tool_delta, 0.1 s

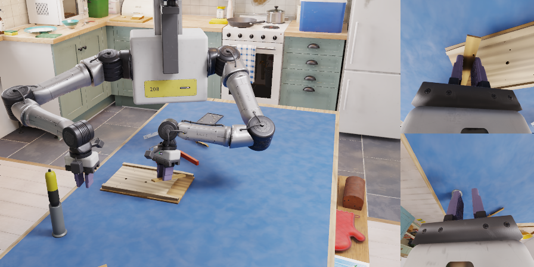R -378 726 1235, 0 100 2, 98 0 -19, 21. L -129 787 1380, -10 97 -24, -72 9 69, 20. Base. Camera 877, 0 41 91, 100 0 0

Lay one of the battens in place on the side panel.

R499489502501498493500 L485516506496487477481 B500500500
